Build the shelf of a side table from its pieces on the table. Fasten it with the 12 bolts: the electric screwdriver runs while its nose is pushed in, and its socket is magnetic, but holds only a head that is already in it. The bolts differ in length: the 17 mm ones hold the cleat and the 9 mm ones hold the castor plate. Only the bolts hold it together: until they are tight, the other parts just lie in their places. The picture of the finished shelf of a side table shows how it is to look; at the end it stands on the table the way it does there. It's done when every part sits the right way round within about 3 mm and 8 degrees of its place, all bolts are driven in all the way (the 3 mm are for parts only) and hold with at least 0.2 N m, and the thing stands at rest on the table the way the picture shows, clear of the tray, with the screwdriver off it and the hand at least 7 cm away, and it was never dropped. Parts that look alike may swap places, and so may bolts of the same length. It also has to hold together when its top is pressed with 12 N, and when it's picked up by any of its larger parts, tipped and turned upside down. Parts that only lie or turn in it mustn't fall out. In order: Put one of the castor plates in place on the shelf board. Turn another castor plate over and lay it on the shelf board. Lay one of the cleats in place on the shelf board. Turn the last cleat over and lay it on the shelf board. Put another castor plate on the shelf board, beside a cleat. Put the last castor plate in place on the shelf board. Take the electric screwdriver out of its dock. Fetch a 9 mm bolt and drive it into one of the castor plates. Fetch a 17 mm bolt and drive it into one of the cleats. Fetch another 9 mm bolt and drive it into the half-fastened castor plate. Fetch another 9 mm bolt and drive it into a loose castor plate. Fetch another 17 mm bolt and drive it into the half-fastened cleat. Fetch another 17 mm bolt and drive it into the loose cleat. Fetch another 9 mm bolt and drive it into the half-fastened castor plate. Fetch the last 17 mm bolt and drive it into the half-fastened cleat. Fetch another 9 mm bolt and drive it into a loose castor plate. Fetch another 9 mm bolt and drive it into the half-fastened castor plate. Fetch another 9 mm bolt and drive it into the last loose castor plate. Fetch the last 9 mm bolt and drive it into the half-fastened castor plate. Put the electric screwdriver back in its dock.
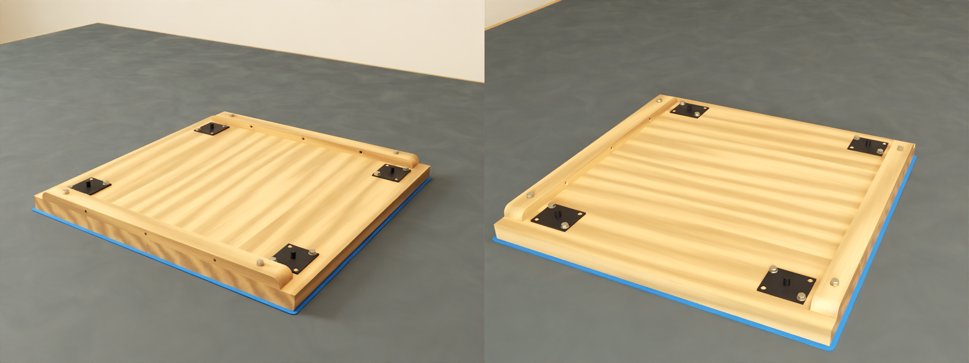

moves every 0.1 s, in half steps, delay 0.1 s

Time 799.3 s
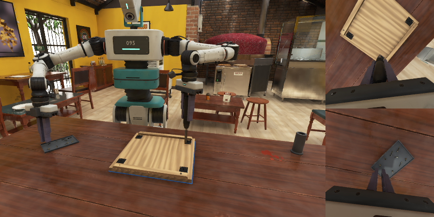C518 R359602445499600492598500482013e329516512 L523574444496600501446497584030e582501491

L500510500
hold
L498510500
hold
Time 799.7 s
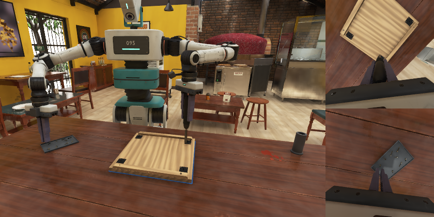C518 R359602445499600492598500482006e329516512 L523574444496600501446497584030e581501491

L500510500
hold
hold
hold
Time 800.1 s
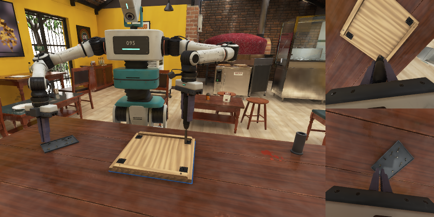C518 R359602445499600492598500482006e329516512 L523575444496600501446497584030e581501491

hold
hold
hold
hold
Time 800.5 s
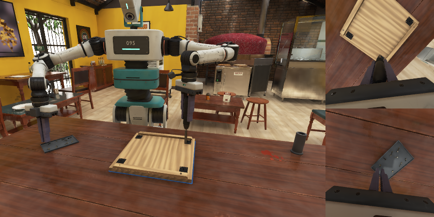C518 R359602445499600492598500482006e329516512 L523575444496600501446497584030e581501491

hold
hold
hold
hold
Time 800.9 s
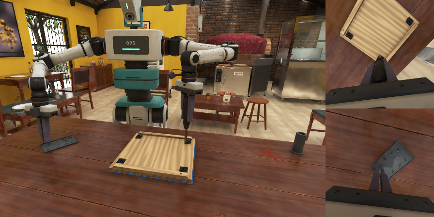C518 R359602445499600492598500482006e329516512 L523575444496600501446497584030e581501491

L500510500
hold
hold
hold
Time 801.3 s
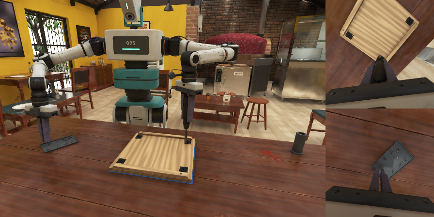C518 R359602445499600492598500482006e329516512 L523575444496600501446497584030e581501491

L500510502
hold
L500510500
hold
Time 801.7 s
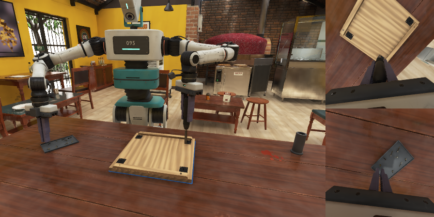C518 R359602445499600492598500482006e329516512 L523575444496600501445497584030e582501491

hold
hold
L500510500
hold
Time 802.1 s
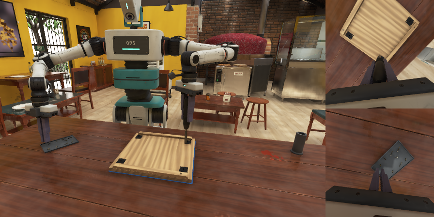C518 R359602445499600492598500482006e329516512 L523575444496600501445497584030e581501491

hold
hold
hold
hold
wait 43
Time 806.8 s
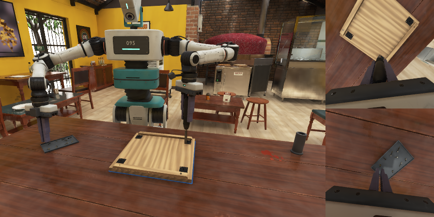C518 R359602445499600492598500482006e329516512 L523575444496600501446497584030e581501491

hold
hold
hold
hold
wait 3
